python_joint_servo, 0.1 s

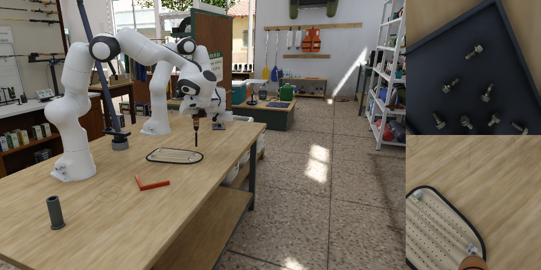R joints 17 23 20 106 30 66 62, 497 59 236, -45 38 -81, 66 75 -2, 33. L joints -34 25 -4 145 9 10 41, 404 641 16, 0 0 -100, -100 6 0, 7. Camera 1134 -1221 605, -40 86 -32, 91 42 -2
right.servo_j([0.296, 0.395, 0.343, 1.852, 0.531, 1.146, 1.077])
right.gripper.move(0.033)
left.servo_j([-0.586, 0.432, -0.066, 2.532, 0.150, 0.180, 0.713])
left.gripper.move(0.007)

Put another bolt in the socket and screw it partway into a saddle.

right.servo_j([0.295, 0.394, 0.343, 1.851, 0.531, 1.147, 1.077])
right.gripper.move(0.023)
left.servo_j([-0.592, 0.431, -0.062, 2.531, 0.152, 0.184, 0.709])
left.gripper.move(0.012)
